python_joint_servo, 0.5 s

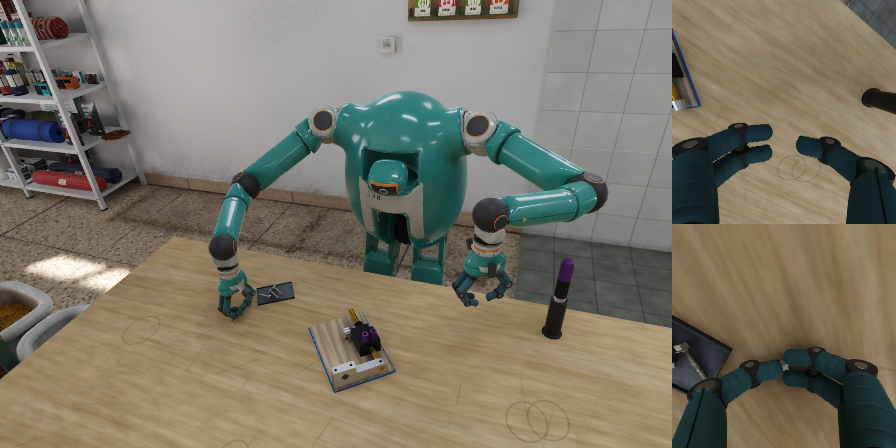R joints 46 52 -37 78 63 -87 44, 498 -358 6, 0 0 -100, 94 -34 0, 0, tips 0 -10 129, 12 8 130, -12 6 130. L joints 55 68 -38 107 81 -100 -15, 439 309 173, 0 0 -100, -50 87 0, 22, tips 0 20 129, 12 -19 131, -12 -19 131. Torso joints 479. Base. Camera 1276 358 906, -77 -37 -53, -38 92 -9
right.servo_j([0.806, 0.912, -0.654, 1.355, 1.097, -1.514, 0.767])
right.gripper.move(0.000)
right.move_thumb(0.000, -0.010, 0.129)
right.move_index(0.012, 0.008, 0.130)
right.move_middle(-0.012, 0.006, 0.130)
left.servo_j([0.968, 1.187, -0.655, 1.864, 1.415, -1.739, -0.253])
left.gripper.move(0.022)
left.move_thumb(0.000, 0.020, 0.129)
left.move_index(0.012, -0.019, 0.131)
left.move_middle(-0.012, -0.019, 0.131)
torso.move(0.479)
base.move(0.000, 0.000, 0.000)

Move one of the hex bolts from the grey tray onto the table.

right.servo_j([0.801, 0.905, -0.658, 1.350, 1.091, -1.505, 0.767])
right.move_thumb(0.000, -0.009, 0.128)
right.move_index(0.012, 0.006, 0.129)
right.move_middle(-0.012, 0.006, 0.131)
left.move_index(0.012, -0.019, 0.130)
